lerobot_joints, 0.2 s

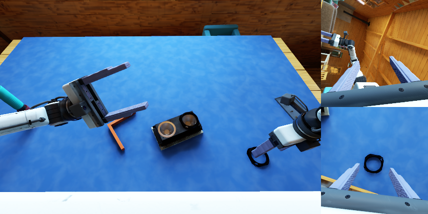R joints 67 83 -95 121 -108 68 28, 320 -380 71, 0 0 -100, 24 -97 0, 90. L joints 54 57 -92 102 24 63 -22, 380 62 332, 1 -91 42, 50 37 78, 91. Torso joints 409. Base. Head 0 56. Camera 141 0 605, 56 0 -83, 0 -100 0
{"right_j1.pos": 66.7, "right_j2.pos": 83.4, "right_j3.pos": -95.1, "right_j4.pos": 121.0, "right_j5.pos": -107.9, "right_j6.pos": 67.6, "right_j7.pos": 27.6, "right_grip.pos": 70, "left_j1.pos": 54.2, "left_j2.pos": 57.3, "left_j3.pos": -92.0, "left_j4.pos": 102.0, "left_j5.pos": 23.6, "left_j6.pos": 63.1, "left_j7.pos": -21.5, "left_grip.pos": 71, "t1.pos": 408.6, "forward.pos": 0.0, "left.pos": 0.0, "turn_left.pos": 0.0, "pan.pos": -0.1, "tilt.pos": 56.0}

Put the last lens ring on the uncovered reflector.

{"right_j1.pos": 64.4, "right_j2.pos": 81.6, "right_j3.pos": -96.2, "right_j4.pos": 119.2, "right_j5.pos": -110.1, "right_j6.pos": 64.8, "right_j7.pos": 29.4, "right_grip.pos": 70, "left_j1.pos": 54.2, "left_j2.pos": 57.3, "left_j3.pos": -92.0, "left_j4.pos": 102.0, "left_j5.pos": 23.6, "left_j6.pos": 63.1, "left_j7.pos": -21.4, "left_grip.pos": 71, "t1.pos": 408.5, "forward.pos": 0.0, "left.pos": 0.0, "turn_left.pos": 0.0, "pan.pos": -0.1, "tilt.pos": 55.9}
